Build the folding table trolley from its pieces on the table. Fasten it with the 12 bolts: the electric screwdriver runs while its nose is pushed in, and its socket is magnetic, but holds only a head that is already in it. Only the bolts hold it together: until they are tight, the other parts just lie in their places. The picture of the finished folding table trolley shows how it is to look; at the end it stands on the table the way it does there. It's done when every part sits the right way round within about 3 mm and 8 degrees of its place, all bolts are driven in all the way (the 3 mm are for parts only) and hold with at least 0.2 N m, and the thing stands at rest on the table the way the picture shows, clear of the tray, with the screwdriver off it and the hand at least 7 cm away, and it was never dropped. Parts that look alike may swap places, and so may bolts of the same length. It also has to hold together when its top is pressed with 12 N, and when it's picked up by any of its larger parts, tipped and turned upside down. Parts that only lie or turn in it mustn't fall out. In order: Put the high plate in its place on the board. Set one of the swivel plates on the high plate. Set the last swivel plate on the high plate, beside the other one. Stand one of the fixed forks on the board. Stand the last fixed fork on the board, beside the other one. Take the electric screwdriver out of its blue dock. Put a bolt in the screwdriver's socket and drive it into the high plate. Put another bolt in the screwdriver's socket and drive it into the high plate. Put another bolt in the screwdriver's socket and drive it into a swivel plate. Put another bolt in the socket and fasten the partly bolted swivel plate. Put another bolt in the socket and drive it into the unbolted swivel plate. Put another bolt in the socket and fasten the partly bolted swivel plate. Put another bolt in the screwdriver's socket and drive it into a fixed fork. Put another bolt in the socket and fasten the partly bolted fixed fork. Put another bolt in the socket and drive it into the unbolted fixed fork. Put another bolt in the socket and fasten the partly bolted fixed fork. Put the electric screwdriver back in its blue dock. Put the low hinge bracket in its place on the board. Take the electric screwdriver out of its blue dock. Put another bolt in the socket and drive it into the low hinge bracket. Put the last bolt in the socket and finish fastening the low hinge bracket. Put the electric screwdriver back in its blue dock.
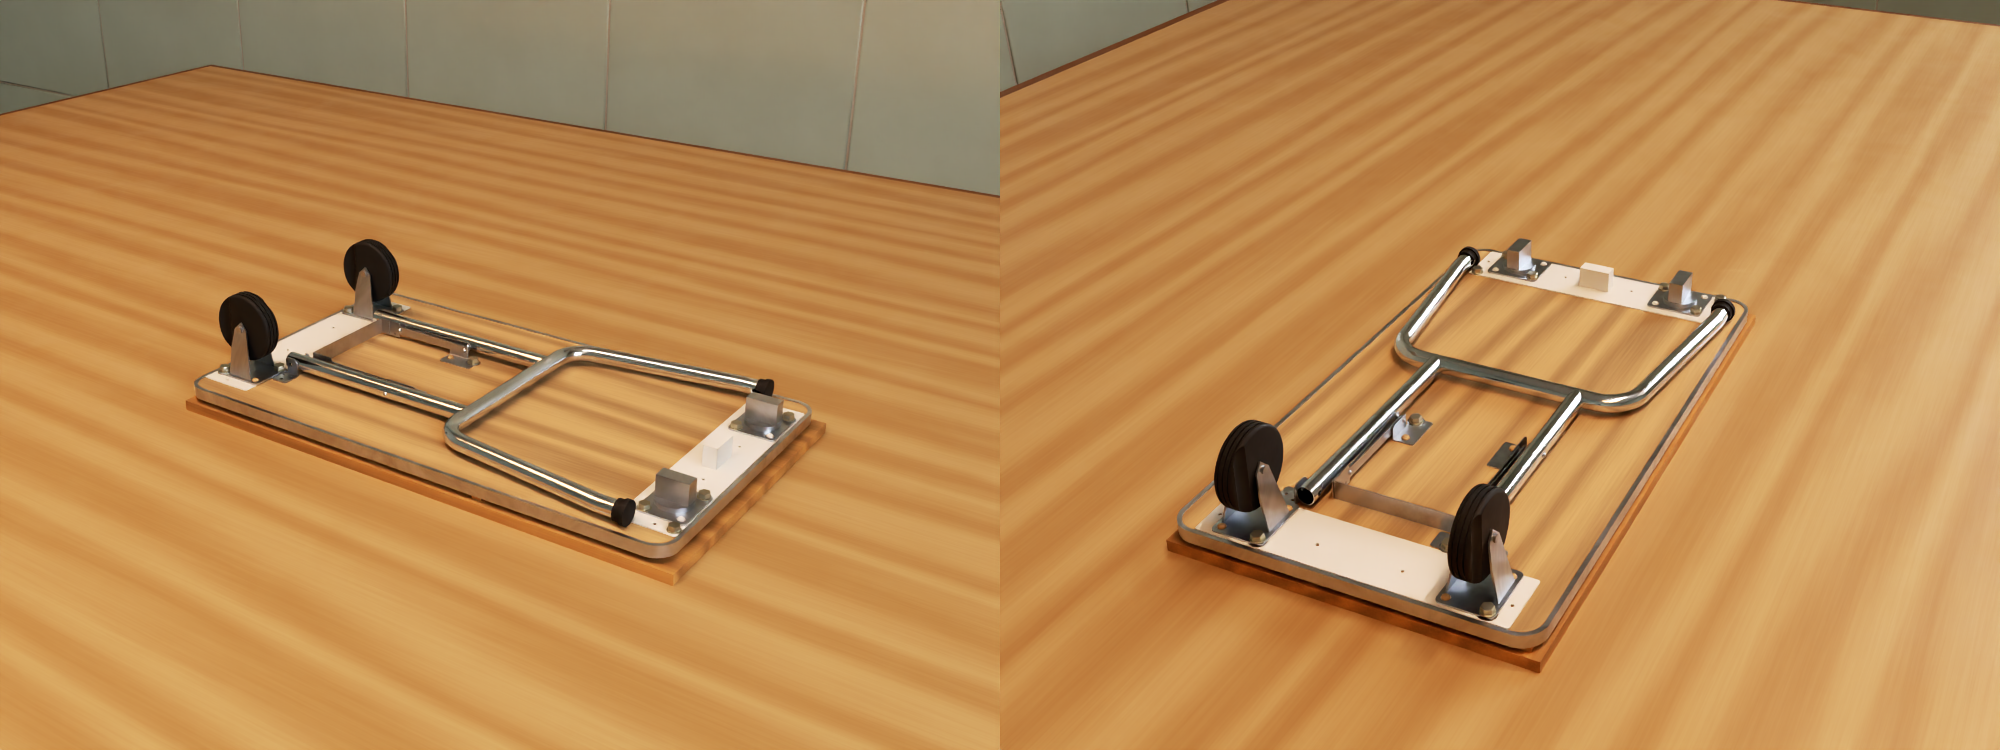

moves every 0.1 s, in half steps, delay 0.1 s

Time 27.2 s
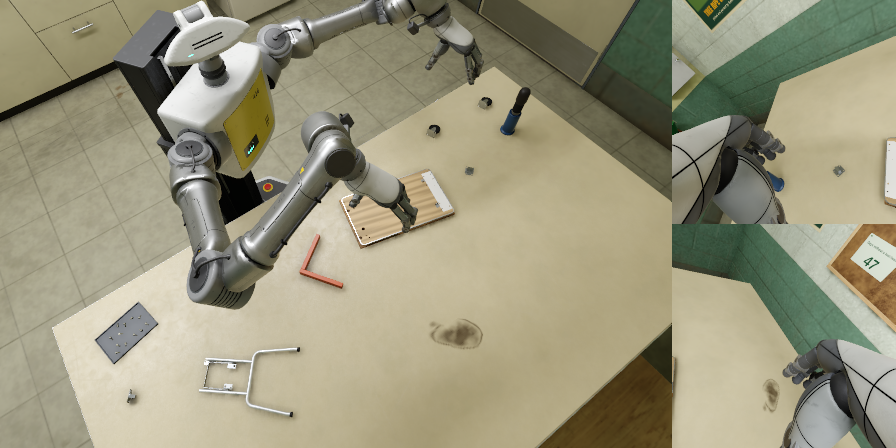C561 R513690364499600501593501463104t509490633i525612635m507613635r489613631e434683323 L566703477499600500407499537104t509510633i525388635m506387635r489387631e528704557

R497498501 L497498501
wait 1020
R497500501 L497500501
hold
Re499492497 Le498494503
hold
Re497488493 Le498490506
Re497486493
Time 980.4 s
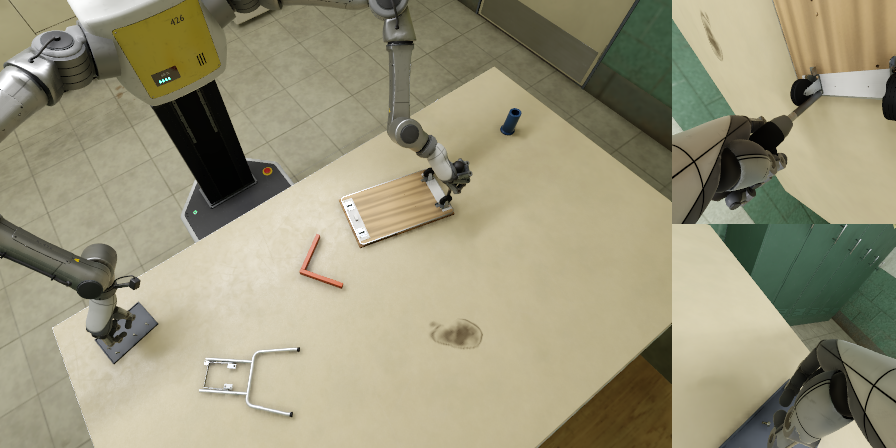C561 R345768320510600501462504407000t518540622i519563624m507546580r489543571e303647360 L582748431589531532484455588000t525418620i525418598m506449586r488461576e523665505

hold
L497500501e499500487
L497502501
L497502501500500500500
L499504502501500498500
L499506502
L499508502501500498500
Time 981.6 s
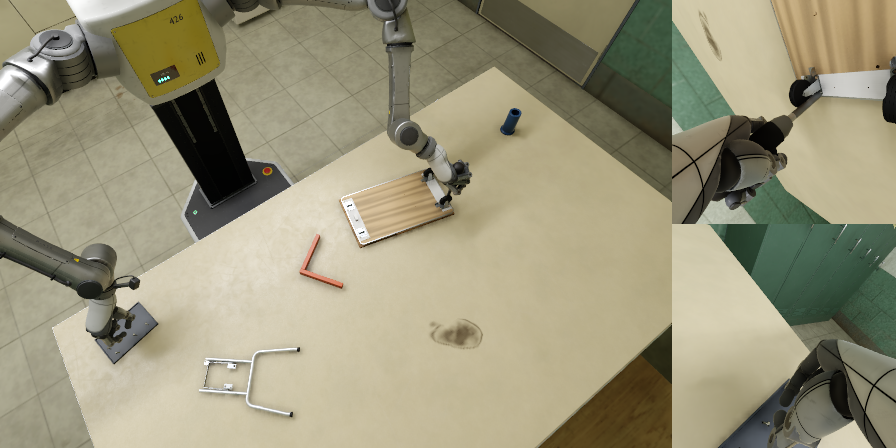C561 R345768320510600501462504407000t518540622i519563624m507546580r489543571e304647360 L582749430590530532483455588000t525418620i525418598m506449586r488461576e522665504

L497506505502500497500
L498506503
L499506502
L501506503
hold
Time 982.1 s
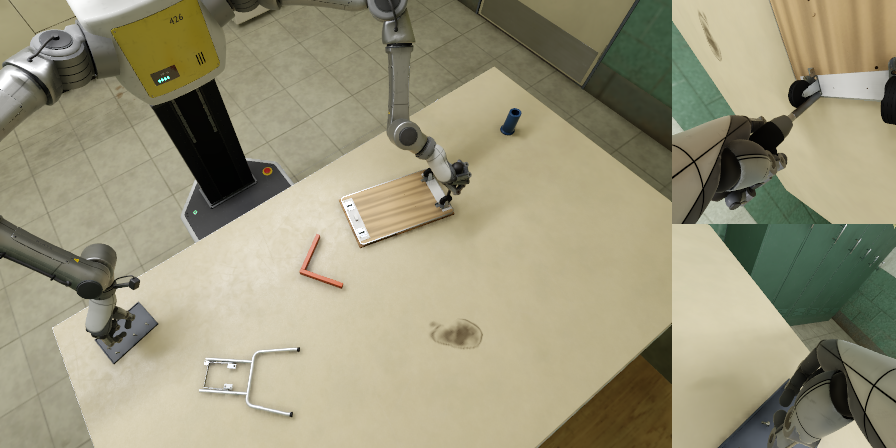C561 R345768320510600501462504407000t518540622i519563624m507546580r489543571e304647360 L582749430590530532483455588000t525418620i525418598m506449586r488461576e522666504

L500506504
hold
hold
hold
L499506502
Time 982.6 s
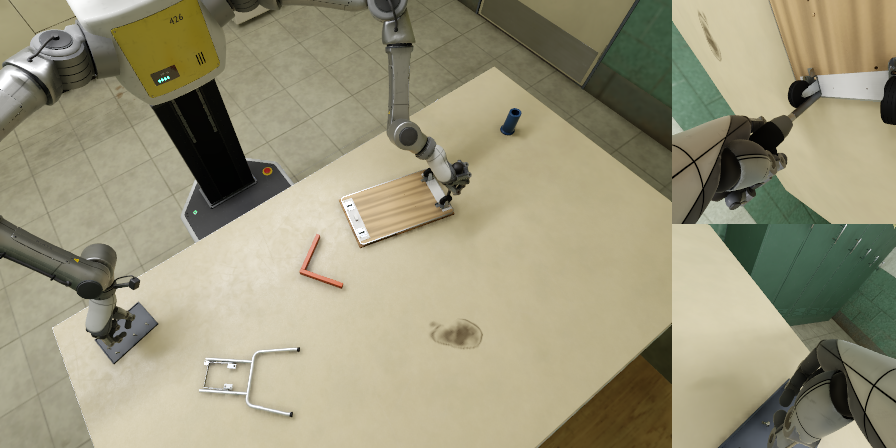C561 R345768320510600501462504407000t518540622i519563624m507546580r489543571e304647360 L582749430590530532483455588000t525418620i525418598m506449586r488461576e522666504

hold
L500506504
hold
L501506503
L501506503
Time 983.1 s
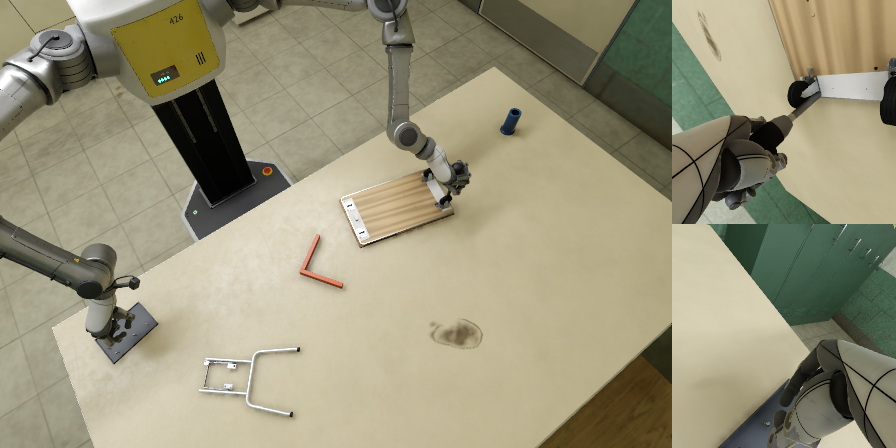C561 R345768320510600501462504407000t518540622i519563624m507546580r489543571e304647360 L582749430590530532483455588000t525418620i525418598m506449586r488461576e522666504

hold
L500506504
L500508504
hold
hold
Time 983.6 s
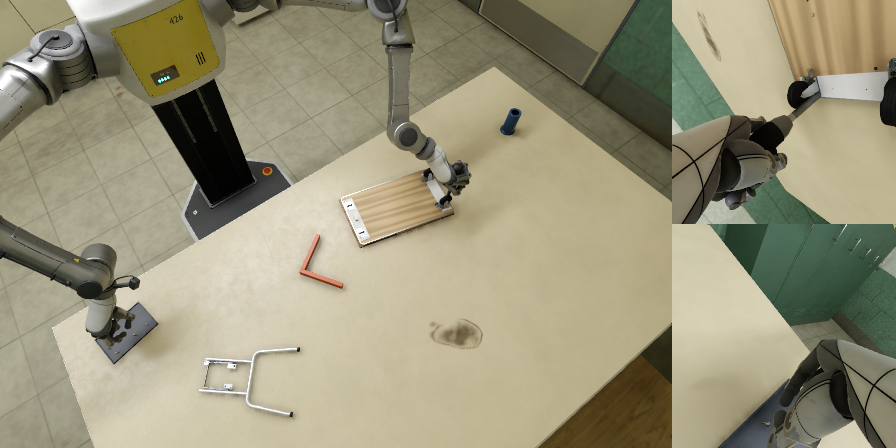C561 R345768320510600501462504407000t518540622i519563624m507546580r489543571e304647360 L582749430590530532483455588000t525418620i525418598m506449586r488461576e522666504

hold
hold
L500504504
L500502504503500499500
L501500503500500500500
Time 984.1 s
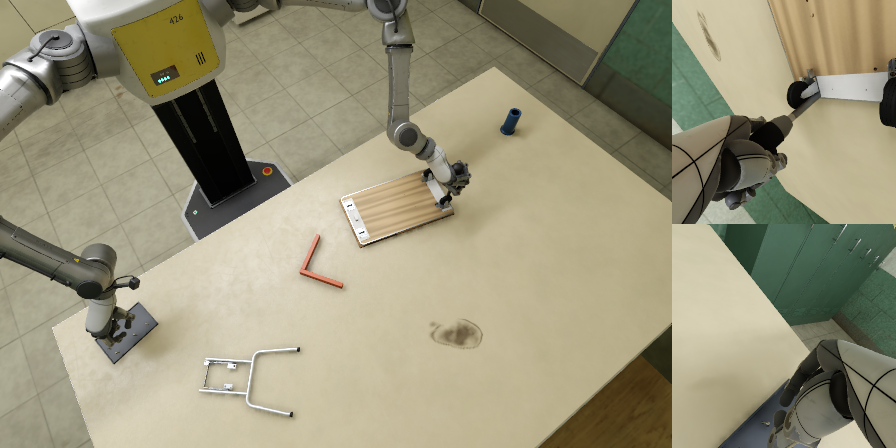C561 R345768320510600501462504407000t518540622i519563624m507546580r489543571e304647360 L582749430590530532483455588000t525418620i525418598m506449586r488461576e522666504

L499498502500500500500
L498498503
hold
L498502503
L498506503
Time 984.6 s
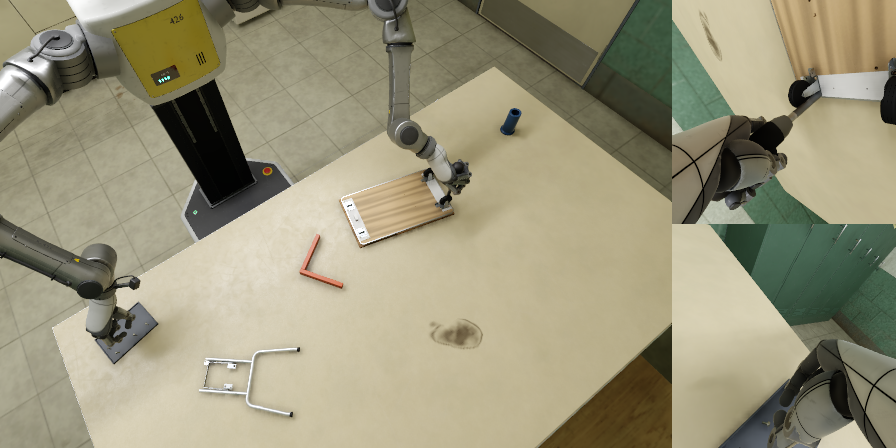C561 R345768320510600501462504407000t518540622i519563624m507546580r489543571e304647360 L582749431589531532484455588000t525418620i525418598m506449586r488461576e523665505

L499508502502500497500
L499510502
hold
hold
hold
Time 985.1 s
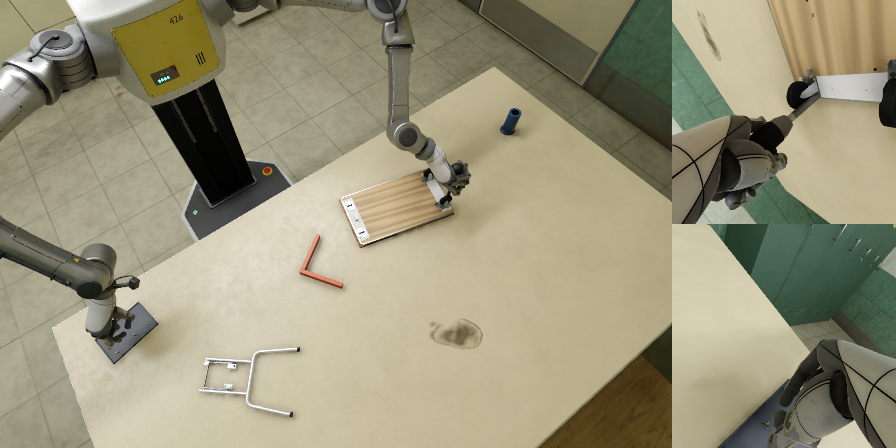C561 R345768320510600500462504407000t518540622i519563624m507546580r489543571e304647360 L582750430590530533483455588000t525418620i525418598m506449586r488461576e522666504

L501506503504502498500r499498495
Lm500501496
hold
Lr500498494
hold
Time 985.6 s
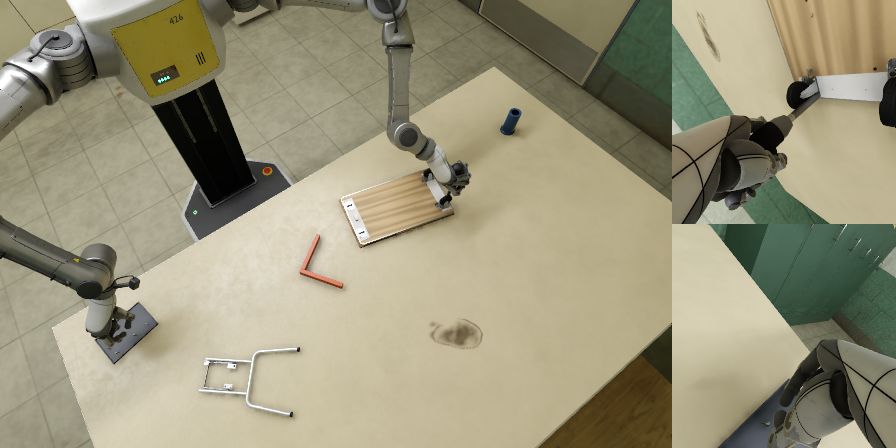C561 R345768320510600501462504407000t518540622i519563624m507546580r489543571e304647360 L582750430590530532483455588000t525418620i525418598m506449585r488462576e522666504

hold
L500506504
hold
hold
hold
hold
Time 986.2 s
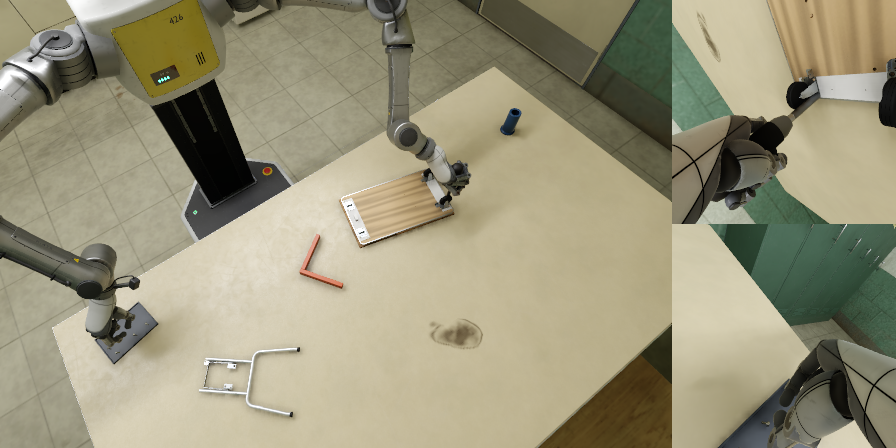C561 R345768320510600501462504407000t518540622i519563624m507546580r489543571e304647360 L582750430590530532484455588000t525418620i525418598m506449585r488462576e522666504

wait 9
L500504504501500498500
L500500504
L500498504500500500500
L499498502
hold
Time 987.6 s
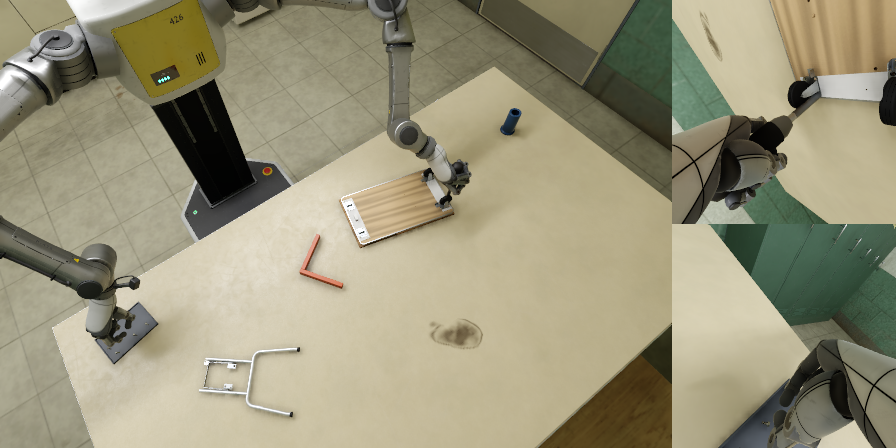C561 R345768320510600501462504407000t518540622i519563624m507546580r489543571e304647360 L582749431589531532484456588000t525418620i525418598m506449585r488462576e523666505

hold
L498502503
L498506503504500498500
L499508502
L499510502
hold
L501506503502502497500m500500496
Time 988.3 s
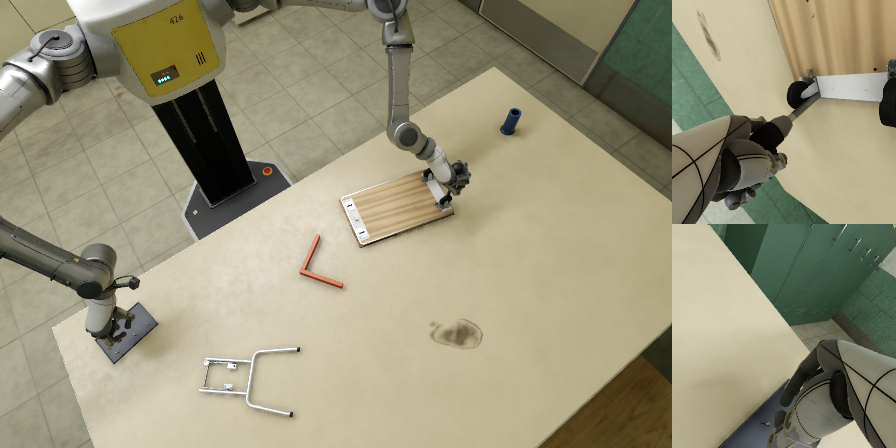C561 R345768320510600500462504407000t518540622i519563624m507546580r489543571e304647360 L582750430589530533483455588000t525418620i525418598m506450585r488462575e522666504

Lr499498494
hold
L500506504
hold
hold
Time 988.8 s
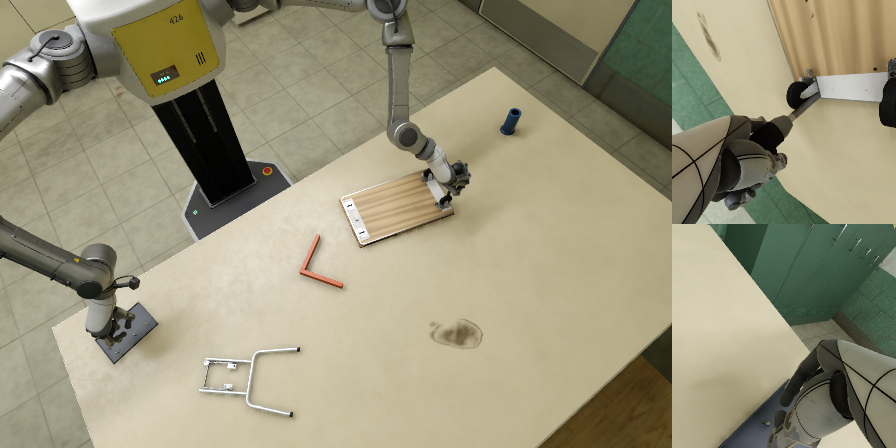C561 R345768320510600501462504407000t518540622i519563624m507546580r489543571e304647360 L582750430590530532483455588000t525418620i525418598m506450585r488462575e522667504

hold
hold
hold
hold
hold
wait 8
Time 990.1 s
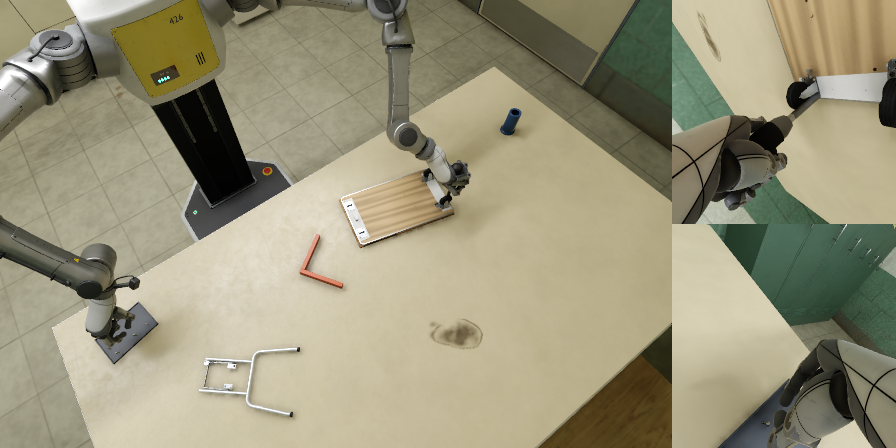C561 R345768320510600501462504407000t518540622i519563624m507546580r489543571e304647360 L582750430590530532483455588000t525418620i525418598m506450585r488462575e522667504

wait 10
R501510503 L500502504503500499500
R501530503 L500498504499500502500
R501542503 L504498509494500506500
R502544501 L509506520485500509500
R500536500 L512512526475500513500
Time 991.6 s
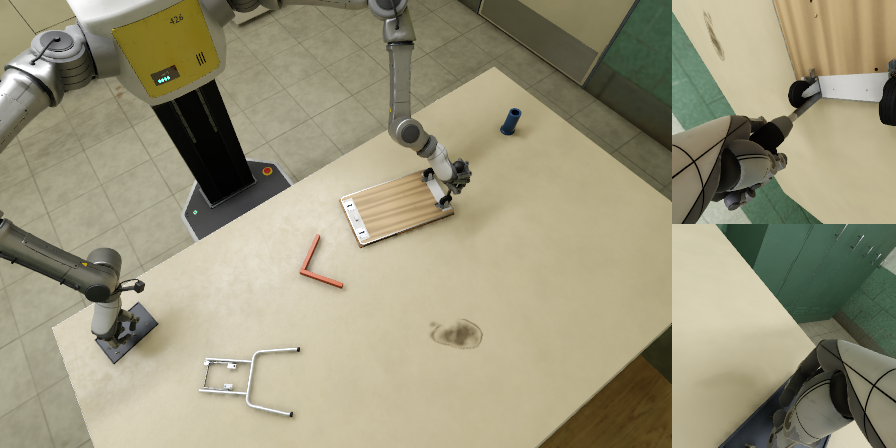C561 R346775320509600501462504407000t518540622i519563624m507546580r489543571e306651358 L583750431588535531485458590000t525418620i525418598m506450585r488462575e523666506

R498526503 L514516530471500515500
R498516503 L516520531470500517500e501514546
R499508502e508510498 L514522530468502517500
Rt500503500i500496500 L512524526469502518500
Rt501505500 L511524524472500518500
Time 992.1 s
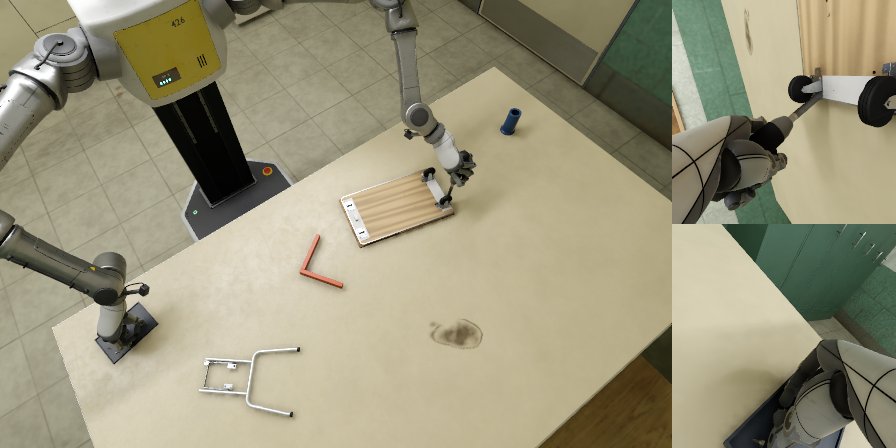C561 R346780320510600500462504407000t518540622i519562623m507546580r489543571e308656358 L586755438582554519489482598000t525418620i525418598m506450585r488462575e523669520

Ri501496500 L505516518478500512500
Rt501504500i501496500 L500504507
Rt500502500i500499500 L499492502
Rt500503499i500498499m500501498r500500497 L500484504
Rm500500497 L500482504
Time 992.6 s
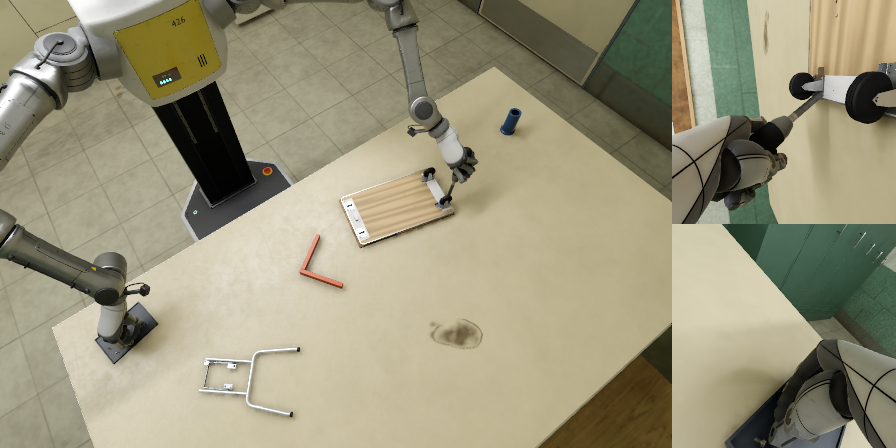C561 R346780320510600500462504407000t519545622i520557623m507547580r489543571e308656358 L588758441578562512490493599000t525418620i525418598m506450585r488462575e523673527

Ri500498500m500500496r500500497
Rm500500497r500501497
Rm500500497
hold
hold
hold
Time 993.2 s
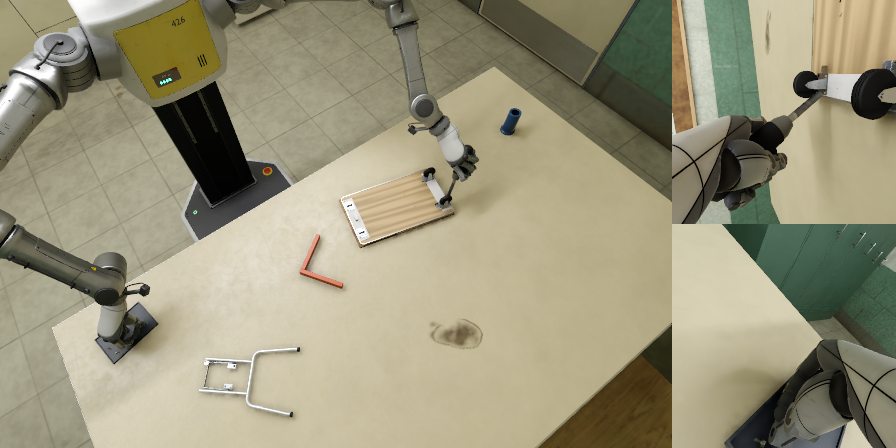C561 R346780320510600500462504407000t519545622i520556623m507547574r489544566e308656358 L588757441578562512490493599000t525418620i525418598m506450585r488462575e523672528

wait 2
Rt500503499
Rt500503499
Rt500503499
Rt500503499
Rt500503499
Rt500503499
Rt500503499
Rt500503499
Rt500503499
Rt500503499
Rt500503499
Rt500503499
Rt500503499
Rt500503499
Rt500503499
Rt500503499
Rt500503499
Rt500503499
Rt500503499
Rt500503499
Rt500503499
Rt499503499
Rt499503499
Rt499503499
Rt499503498
Rt499503498
Rt499503499
Rt499503499
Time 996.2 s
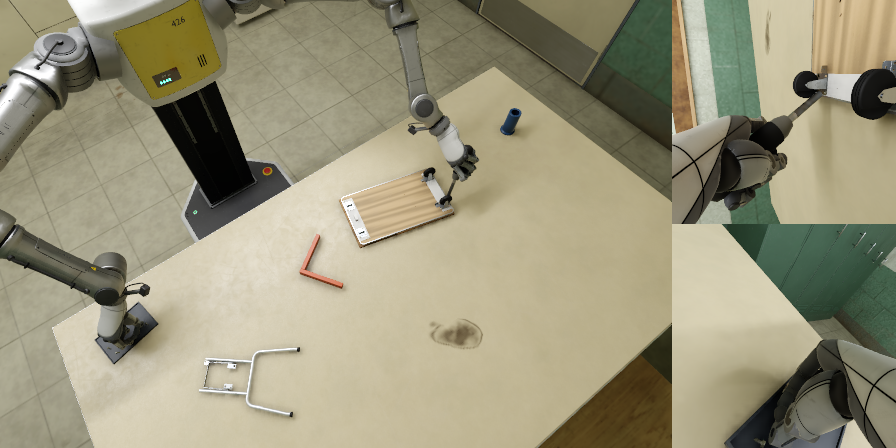C561 R346780320510600500462504407000t519544622i520556623m507547574r489544566e308656358 L588757441578562512490493599000t525418620i525418598m506450585r488462575e523672528

Rt499503499
Rt499503499
Rt499503499
Rt499503499
Rt499503499
Rt499503499
Rt499503499
Rt499503499
Rt499503499
Rt499503499
Rt499503499
Rt499503499
Rt499503499
Rt499503499
Rt499503499
Rt499503499
Rt499503499
Rt499503498
Rt499503498
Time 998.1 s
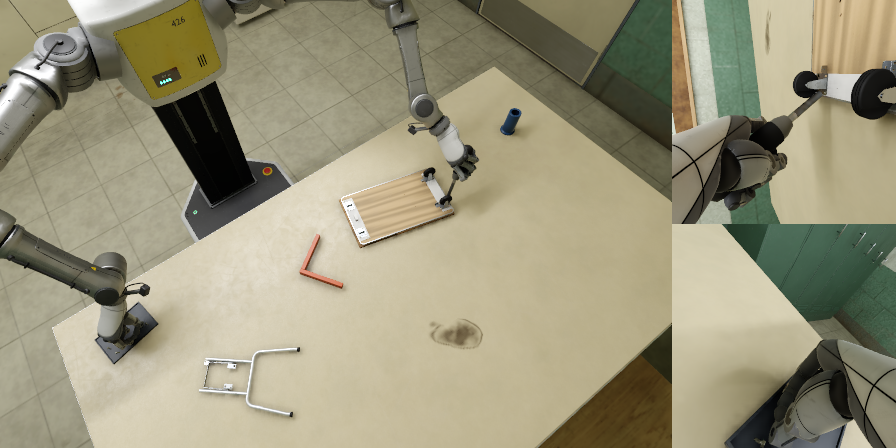C561 R346780320510600500462504407000t519545623i520556623m507547574r489544566e308656358 L588757441578562512490493599000t525418620i525418598m506450585r488462575e523672528

Rt499503499
Rt499503499
Rt499503499
Rt499503499
Rt499503499
